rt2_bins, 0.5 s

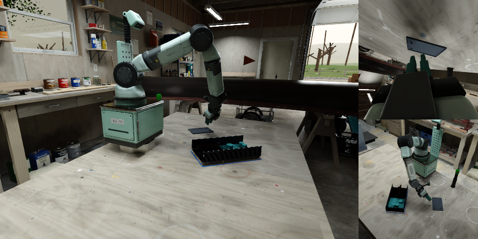R 293 348 89, -35 56 -75, -51 -78 -35, 14. Camera 613 -800 418, -40 88 -26, 91 42 1

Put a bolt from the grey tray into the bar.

0 107 191 122 129 205 60 216
